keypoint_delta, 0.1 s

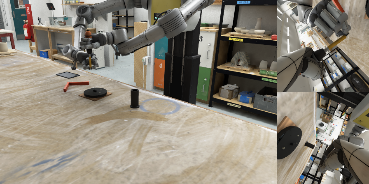R -254 301 1161, 19 21 -96, 98 -7 18, 0, tips 19 47 122, 19 57 124, 7 49 68, -11 47 60. L -272 179 1095, -39 7 -92, 92 -5 -40, 0, tips 22 -64 115, 22 -41 73, 6 -40 72, -10 -37 66. Base. Camera 457, 0 35 94, 100 -1 0

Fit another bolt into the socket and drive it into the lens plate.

R500499500t500504499i501494497m500499501r500499502 L505500498482500507484500510t502493495i500492487m500490491r499492494 B500500500
